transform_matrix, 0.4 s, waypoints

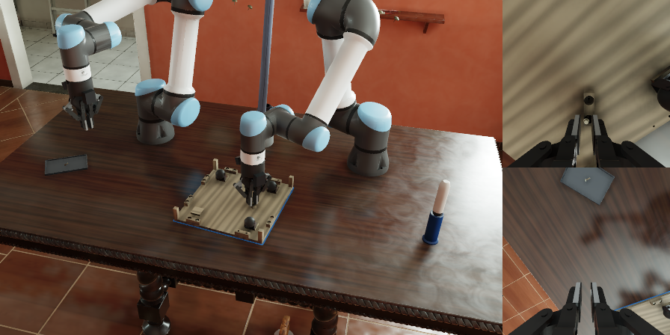R 465 -449 276, 0 0 -100, -87 50 0, 11. L 426 75 51, 0 0 -100, -69 72 0, 13. Camera 1724 401 1075, -80 -20 -56, -25 97 1
right matrix: -0.498 -0.867 0.004 0.465 -0.867 0.498 -0.002 -0.449 0.000 -0.004 -1.000 0.276; gripper: 0.011
left matrix: -0.724 -0.690 -0.002 0.426 -0.690 0.724 0.001 0.075 0.000 0.002 -1.000 0.051; gripper: 0.013

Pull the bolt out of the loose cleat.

right matrix: -0.500 -0.866 0.007 0.466 -0.866 0.500 0.002 -0.449 -0.005 -0.005 -1.000 0.276
left matrix: -0.724 -0.690 -0.003 0.426 -0.690 0.724 0.002 0.075 0.001 0.004 -1.000 0.047
